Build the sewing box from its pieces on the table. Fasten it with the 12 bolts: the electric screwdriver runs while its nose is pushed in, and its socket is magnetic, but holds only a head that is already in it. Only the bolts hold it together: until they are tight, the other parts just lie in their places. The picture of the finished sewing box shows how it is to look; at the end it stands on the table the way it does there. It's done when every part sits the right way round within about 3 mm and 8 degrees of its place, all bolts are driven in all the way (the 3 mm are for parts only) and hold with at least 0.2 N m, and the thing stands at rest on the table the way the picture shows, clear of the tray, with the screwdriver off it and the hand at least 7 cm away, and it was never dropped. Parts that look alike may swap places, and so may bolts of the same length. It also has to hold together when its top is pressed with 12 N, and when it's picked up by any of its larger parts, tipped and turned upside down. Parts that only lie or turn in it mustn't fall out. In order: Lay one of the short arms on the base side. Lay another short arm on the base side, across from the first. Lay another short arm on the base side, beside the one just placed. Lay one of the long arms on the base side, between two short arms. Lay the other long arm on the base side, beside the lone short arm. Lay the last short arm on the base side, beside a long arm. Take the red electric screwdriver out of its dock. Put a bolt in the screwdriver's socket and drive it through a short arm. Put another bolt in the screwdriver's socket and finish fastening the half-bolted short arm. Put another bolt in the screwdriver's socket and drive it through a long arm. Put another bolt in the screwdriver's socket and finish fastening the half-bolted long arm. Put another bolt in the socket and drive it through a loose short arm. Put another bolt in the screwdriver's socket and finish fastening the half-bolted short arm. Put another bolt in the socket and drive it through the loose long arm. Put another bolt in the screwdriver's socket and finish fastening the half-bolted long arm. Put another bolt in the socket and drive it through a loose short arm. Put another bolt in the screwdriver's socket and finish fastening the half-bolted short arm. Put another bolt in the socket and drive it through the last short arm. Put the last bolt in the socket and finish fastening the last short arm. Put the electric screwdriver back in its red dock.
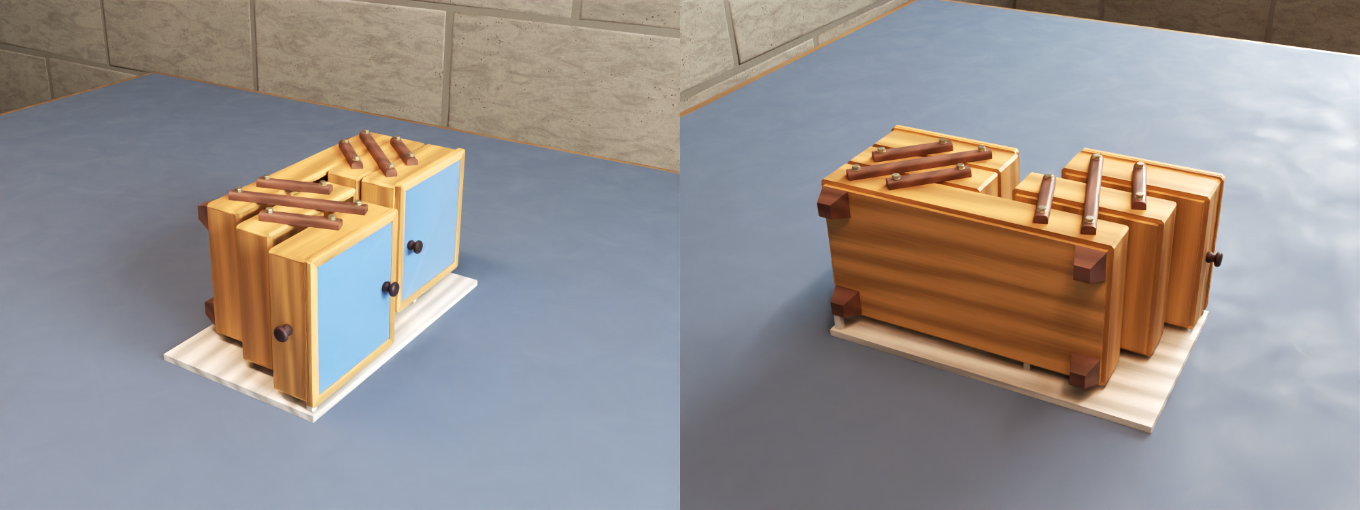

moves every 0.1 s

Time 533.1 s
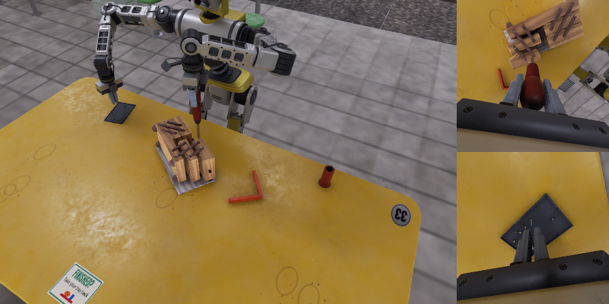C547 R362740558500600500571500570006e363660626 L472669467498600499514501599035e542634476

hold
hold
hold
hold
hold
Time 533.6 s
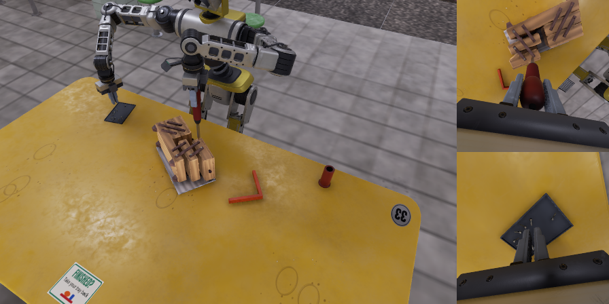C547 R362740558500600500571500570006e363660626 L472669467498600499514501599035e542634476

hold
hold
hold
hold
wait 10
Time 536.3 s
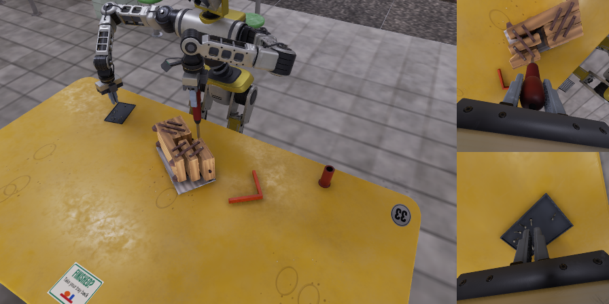C547 R362740558500600500571500570006e363660626 L472669467498600499514501599035e542634476

hold
hold
hold
hold
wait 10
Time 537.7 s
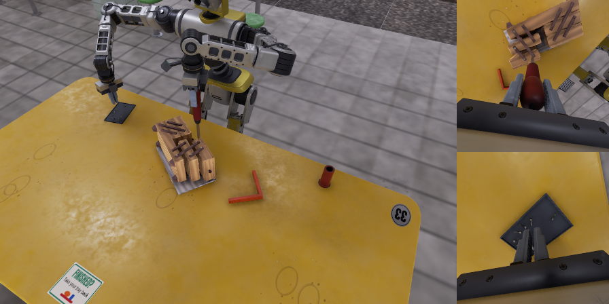C547 R362740558500600500571500570006e363660626 L472669467498600499514501599035e542634476

hold
hold
hold
hold
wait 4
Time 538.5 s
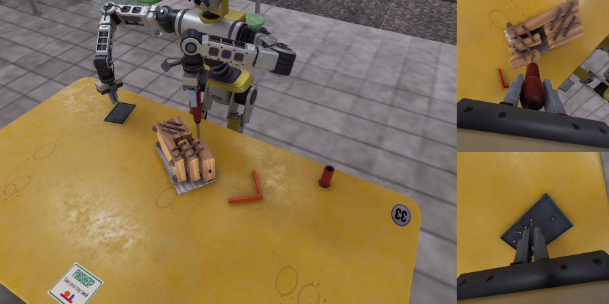C547 R362740558500600500571500570006e363660626 L472669467498600499514501599035e542634476

hold
R500501500
R500504500500502500500 L499499500
R499508500500503500503 L498500501
R498513501500505500500 L497502501
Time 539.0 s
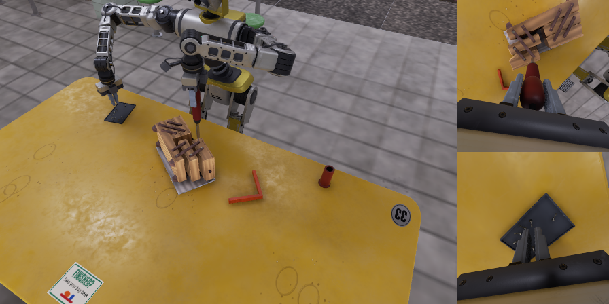C547 R362742558500600500573500568008e363661625 L471669468498600499514501599035e541634476

R497518501500507500500 L497504501
R497519501500508500500 L498504501
R497517502500507500500 L498503501
R498513502500504500500 L499502501
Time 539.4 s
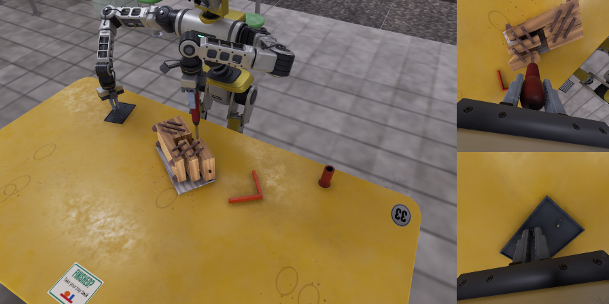C547 R360750558500600500580500560008e363663623 L470671468498600499514501599035e541635475

R499509501 L500502500
R500505500 L500502500
R500503500 L500501500
R500502500 L500501500
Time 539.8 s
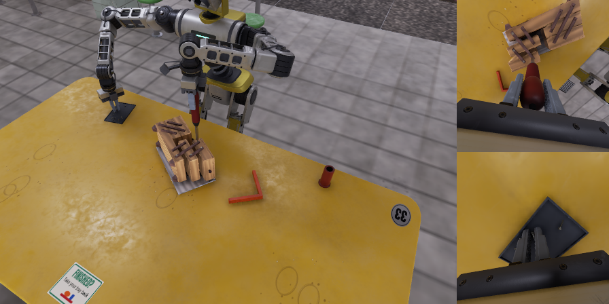C547 R360752558500600500580500560008e363664623 L470672468498600499514501599035e541635475

R500501500500501500503 L500501500
R500500500500501500503 L500501500
R500500500500500500495 L500501501
L500501501
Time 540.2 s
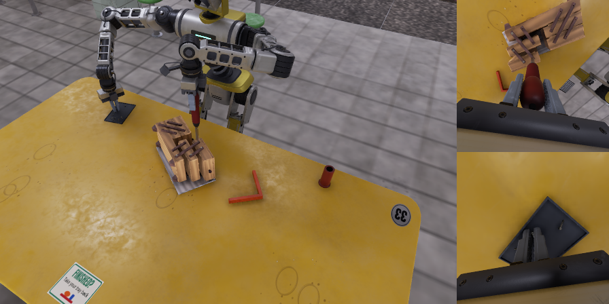C547 R360752558500600500581500559006e363664622 L470673468499600499514501599035e541636475

L500501500
hold
hold
L500499500
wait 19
R500500501
L500500500
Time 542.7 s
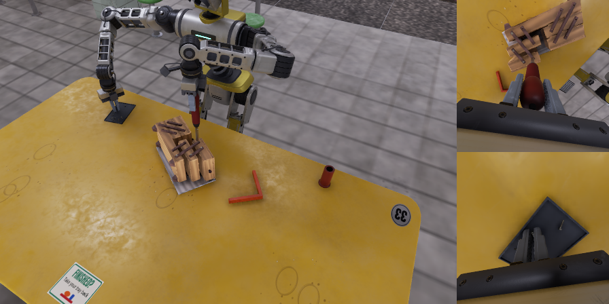C547 R360752558500600500581500559006e363664622 L470673468499600499514501599035e541636475

R502499502 L500502500
R504499503 L500505500
R505500504 L500506500
R504501503 L500508500
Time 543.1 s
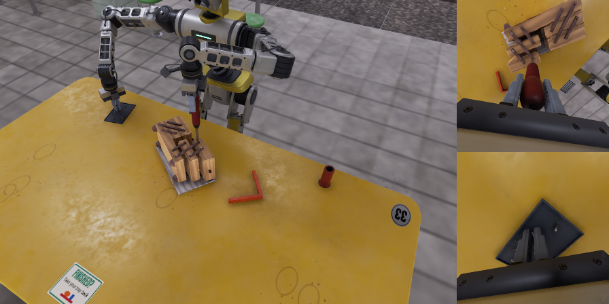C547 R362752560500600500581500559006e363664623 L470675468499600499514501599035e541637475

R502501502 L500507500
L500506500
L500506500
R500500499
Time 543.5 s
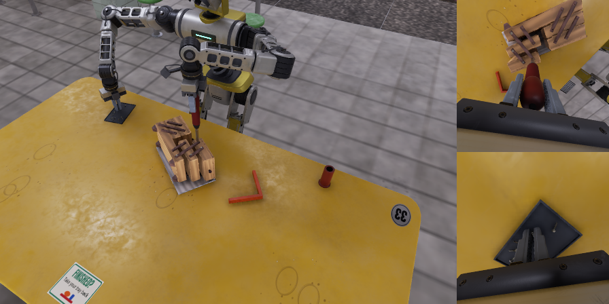C547 R362752560500600500581500559006e363663624 L470675468499600499514501599035e541637475

R500500499500500500505
L500506499
hold
hold
